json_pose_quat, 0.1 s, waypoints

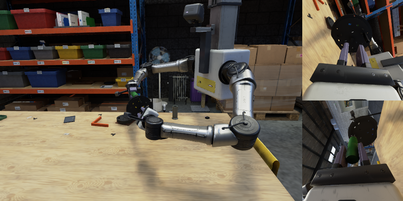R 539 -28 286, 15 99 1, -1 1 -100, 30. L 539 189 247, 0 -100 0, -54 0 84, 24. Base. Camera 737 1019 583, -26 -91 -31, -96 29 -3
{"right": {"position": [0.539, -0.028, 0.286], "rotation": [0.709, -0.700, 0.057, -0.052], "gripper": 0.030}, "left": {"position": [0.539, 0.189, 0.247], "rotation": [0.679, 0.677, -0.198, 0.203], "gripper": 0.024}, "base": [0.000, 0.000, 0.000]}

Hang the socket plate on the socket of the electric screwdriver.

{"right": {"position": [0.540, -0.027, 0.287], "rotation": [0.709, -0.701, 0.056, -0.058], "gripper": 0.000}, "left": {"position": [0.540, 0.189, 0.247], "rotation": [0.680, 0.676, -0.198, 0.204]}}
